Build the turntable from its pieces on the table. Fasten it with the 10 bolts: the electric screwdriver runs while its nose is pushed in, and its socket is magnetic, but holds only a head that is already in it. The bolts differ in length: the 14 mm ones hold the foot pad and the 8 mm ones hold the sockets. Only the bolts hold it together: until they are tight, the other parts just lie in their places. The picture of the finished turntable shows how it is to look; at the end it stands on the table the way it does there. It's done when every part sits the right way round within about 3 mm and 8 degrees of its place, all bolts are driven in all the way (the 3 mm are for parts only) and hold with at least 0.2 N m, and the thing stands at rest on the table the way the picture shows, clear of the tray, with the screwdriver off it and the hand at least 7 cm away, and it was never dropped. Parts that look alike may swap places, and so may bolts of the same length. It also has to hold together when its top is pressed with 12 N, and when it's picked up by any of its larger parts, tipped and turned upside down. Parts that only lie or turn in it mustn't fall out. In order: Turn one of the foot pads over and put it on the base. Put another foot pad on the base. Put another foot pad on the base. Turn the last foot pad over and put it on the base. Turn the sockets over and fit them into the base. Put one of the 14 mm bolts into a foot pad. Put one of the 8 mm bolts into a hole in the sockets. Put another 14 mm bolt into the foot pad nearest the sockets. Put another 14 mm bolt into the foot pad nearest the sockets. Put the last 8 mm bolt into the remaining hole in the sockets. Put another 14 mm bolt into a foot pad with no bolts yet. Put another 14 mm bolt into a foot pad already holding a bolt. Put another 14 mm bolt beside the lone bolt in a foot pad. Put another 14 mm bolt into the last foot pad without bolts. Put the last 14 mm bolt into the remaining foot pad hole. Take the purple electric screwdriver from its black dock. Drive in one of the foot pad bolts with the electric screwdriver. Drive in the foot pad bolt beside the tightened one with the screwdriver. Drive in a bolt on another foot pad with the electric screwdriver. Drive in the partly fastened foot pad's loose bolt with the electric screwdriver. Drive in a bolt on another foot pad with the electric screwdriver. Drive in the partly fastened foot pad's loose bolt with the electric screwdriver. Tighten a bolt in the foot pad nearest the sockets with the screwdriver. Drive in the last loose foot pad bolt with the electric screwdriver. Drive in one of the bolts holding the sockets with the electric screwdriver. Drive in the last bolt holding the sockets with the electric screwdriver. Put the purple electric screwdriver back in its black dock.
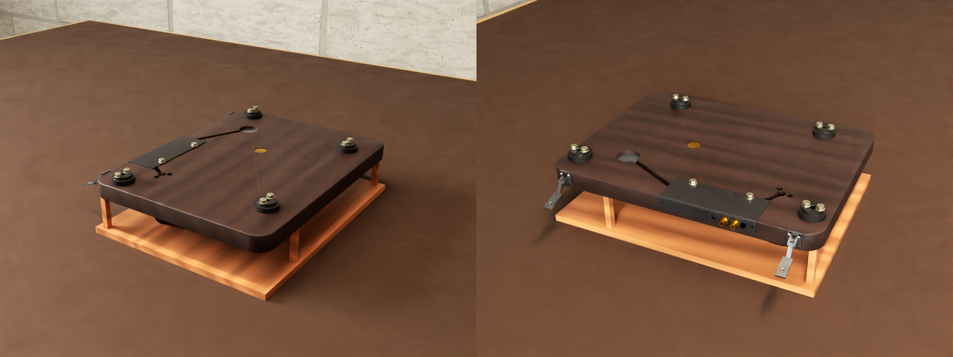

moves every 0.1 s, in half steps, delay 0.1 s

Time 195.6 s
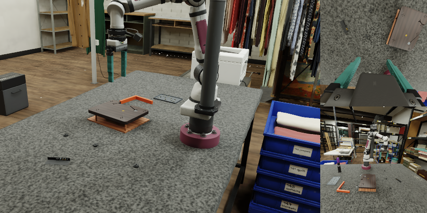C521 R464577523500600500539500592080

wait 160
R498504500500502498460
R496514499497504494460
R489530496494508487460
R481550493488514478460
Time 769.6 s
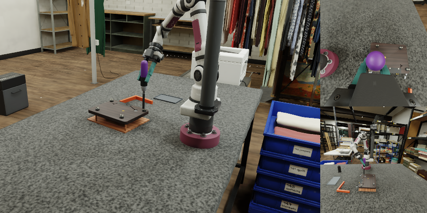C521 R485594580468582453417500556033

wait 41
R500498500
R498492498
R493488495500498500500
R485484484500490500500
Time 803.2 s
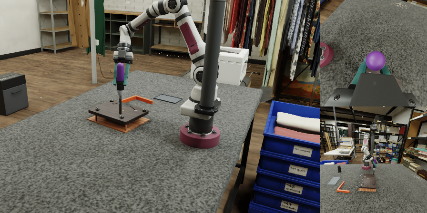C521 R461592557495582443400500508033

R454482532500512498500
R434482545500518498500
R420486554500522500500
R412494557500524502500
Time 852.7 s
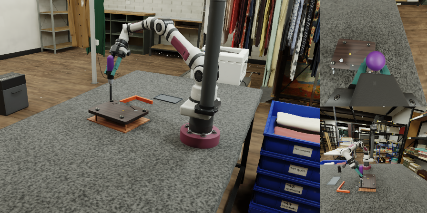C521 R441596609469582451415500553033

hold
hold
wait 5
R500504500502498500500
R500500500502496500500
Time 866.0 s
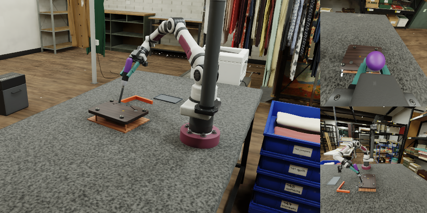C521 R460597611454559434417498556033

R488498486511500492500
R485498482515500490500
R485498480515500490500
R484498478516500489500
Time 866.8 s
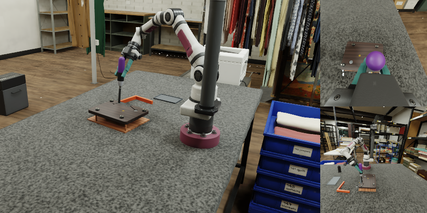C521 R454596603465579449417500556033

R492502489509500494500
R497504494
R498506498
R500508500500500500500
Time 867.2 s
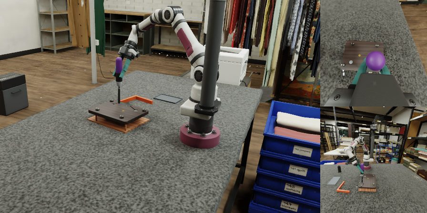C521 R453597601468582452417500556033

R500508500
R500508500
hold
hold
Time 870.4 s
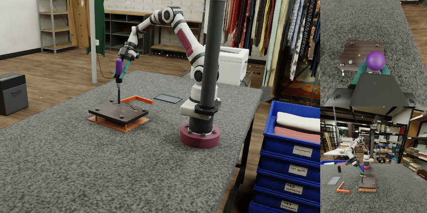C521 R453598601468582452417500556033

hold
hold
hold
R500504500
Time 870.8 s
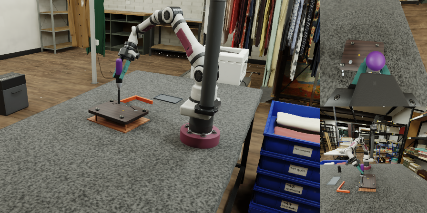C521 R453598601468582452417500556033

R500500500500498500500
R500496500500496500500
R500490500500494500500
R500486500
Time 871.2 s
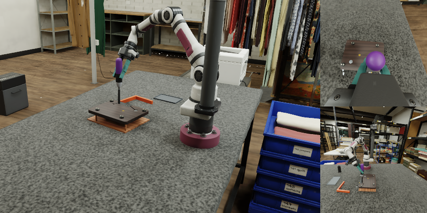C521 R453597601469582451416500554033

R500484500
R500488500
hold
R500496500
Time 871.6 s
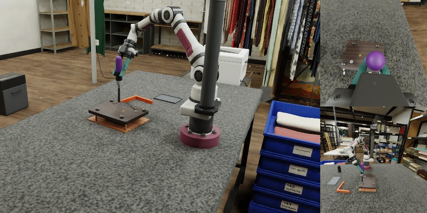C521 R453595601469582451415500553033

hold
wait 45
R502494502
R505490503498500500500
R513482508490498502500
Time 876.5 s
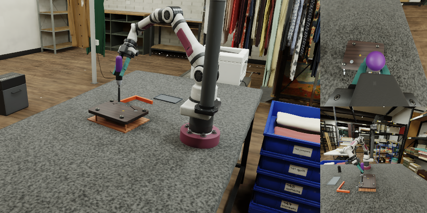C521 R453594602469581451416500554033

R525478516482498503500
R539482528470500505500
R548492535461504506500
R546504535459506507500
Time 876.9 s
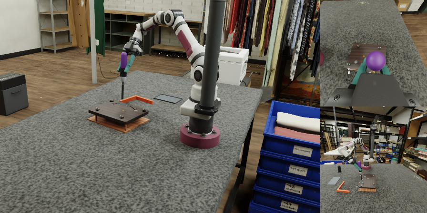C521 R459591606467572439415506553033

R539512528464506506500
R525514516476504504500
R511512506486502502500
R504508501
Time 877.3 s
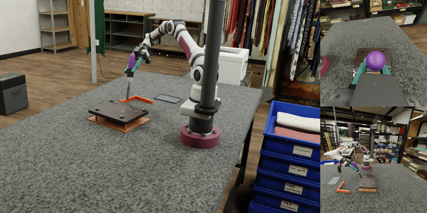C521 R466593611462554425417515554033

hold
hold
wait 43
R500500498
R500506498
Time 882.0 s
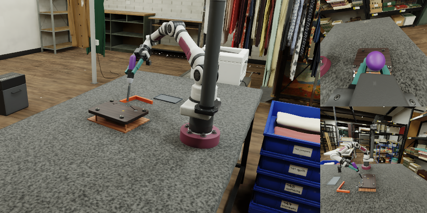C521 R467594611462554425417515554033

R497510496
R497512494
R497510494
R499506496
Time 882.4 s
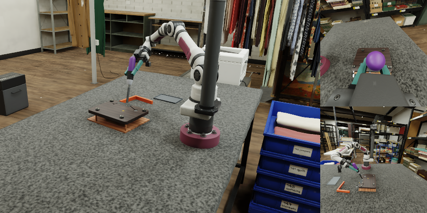C521 R466596610462554425417515553033

R500504498
R500504498
R500504498
R500502498
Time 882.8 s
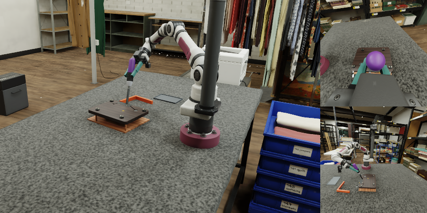C521 R466597609462554425417515553033

R500502498
R500504498
R499506496502500500500
R499504492504500499500
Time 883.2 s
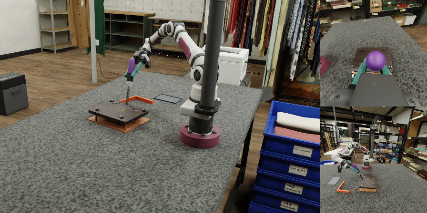C521 R466598609462554425417515554033

R498500488510500498500
R497496482514500498500
R495496479518500497500
R494496475520500497500
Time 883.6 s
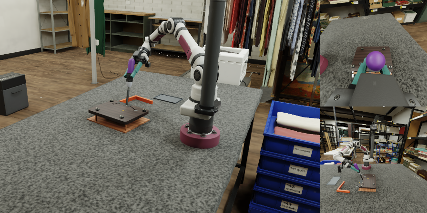C521 R465597606462560430417512555033

R494496475520500497500
R494498475520500497500
R496498474518498497500
R496498476518498497500
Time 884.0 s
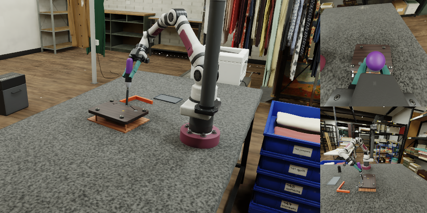C521 R464597601465572440418507557033

R496500476518500497500
R494502477518500497500
R495502481514500498500
R498502486510500498500
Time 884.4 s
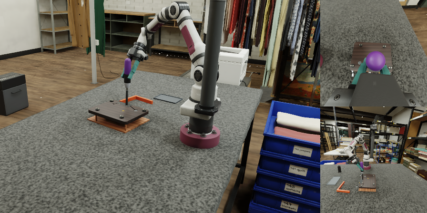C521 R463596596467580450418501557033

R499502492
R499504496502500500500
R498506498
R500510500
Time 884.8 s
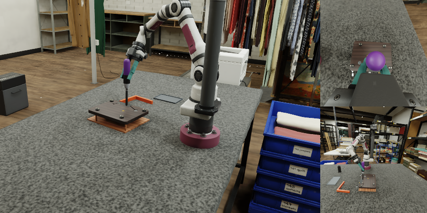C521 R463597594467582453418500557033

hold
R500506500
hold
R500506500
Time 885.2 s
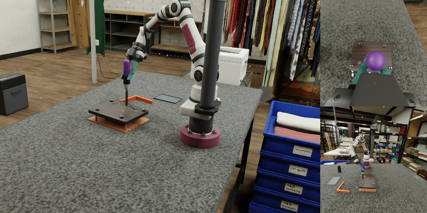C521 R463597594467582453418500557033

R500506500
hold
hold
R500506500
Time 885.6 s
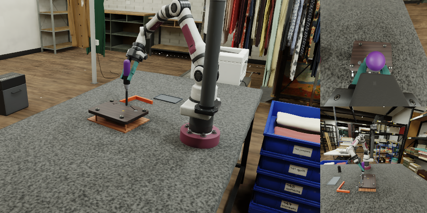C521 R463597595467582453418500557033

hold
hold
hold
R500506500
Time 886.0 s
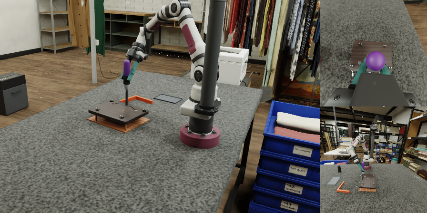C521 R463598595467582453418500557033

hold
hold
hold
R498506500
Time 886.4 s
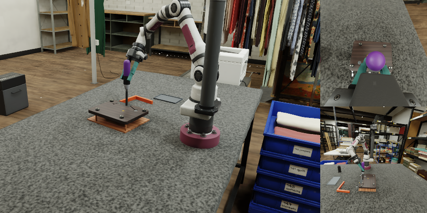C521 R463598595467582453418500557033

hold
R500506500
R500506500
hold
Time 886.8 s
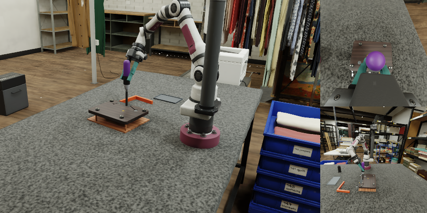C521 R463598595467582453418500557033

hold
hold
R500506500
hold
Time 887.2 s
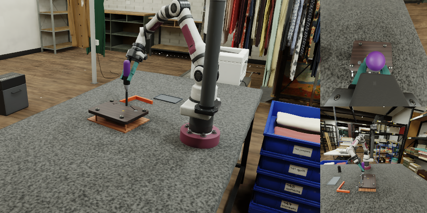C521 R463598595467582453418500557033

hold
hold
hold
hold
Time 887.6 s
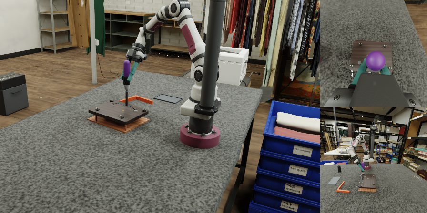C521 R463598595467582453418500557033

hold
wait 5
R500504500500498500500
R500500500500496500500
R500496500500496500500
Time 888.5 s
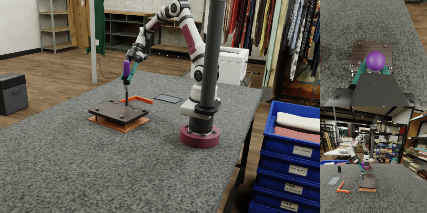C521 R463598595468582452417500556033

R500492498500496500500
R500490500500496500500
R500488500
R500488500
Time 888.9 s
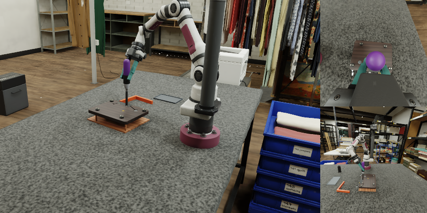C521 R463596594469582452416500554033

hold
hold
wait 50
R500496500
R500490502
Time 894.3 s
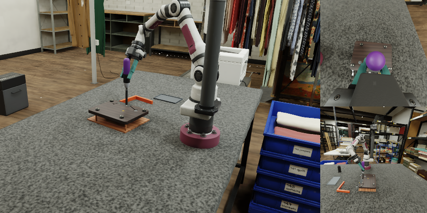C521 R463595594469582452416500554033

R505482505500502500500
R516474514498506500500
R533472527498514498500
R551474542495522497500
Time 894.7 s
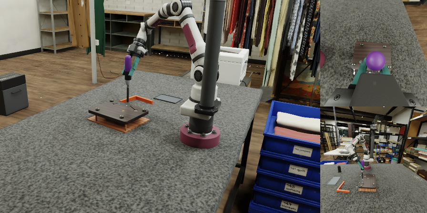C521 R467591597467582453419501558033

R567478554495530497500
R583484560495534497500
R591488560495538497500
R595490562495538497500
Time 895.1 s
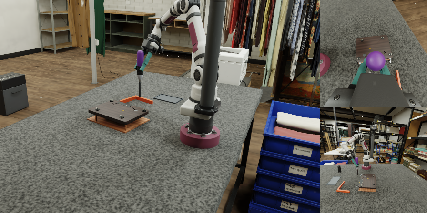C521 R480588608458581458432503573033

R597492563497538496500
R597492561497538496500
R599490559497538496500
R596488555500538498500
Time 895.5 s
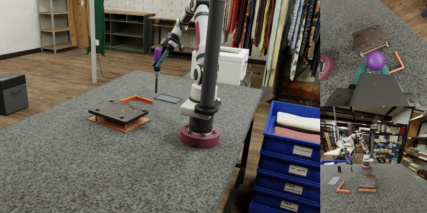C521 R500586620449580469455506589033

R596490553500538498500
R597488551502536498500
R599488551502534498500
R600488553504534497500
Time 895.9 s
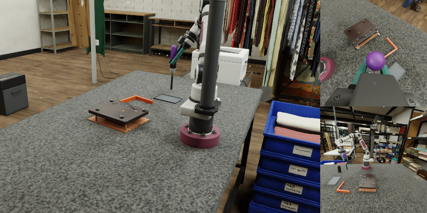C521 R521583631443580484480506598033

R600492553504534497500
R601490550504532497500
R601488547504530497500
R600492543506528497500
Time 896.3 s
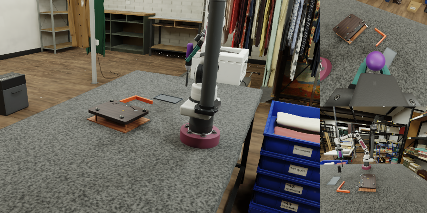C521 R544581643442581500506504600033

R589496536506526497500
R569502527506520497500
R548506521504514497500
R528510510
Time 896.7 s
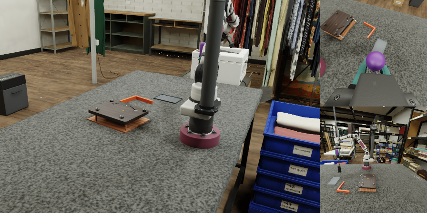C521 R559581648444582512521500598033

R511508504
hold
hold
R502498500
hold
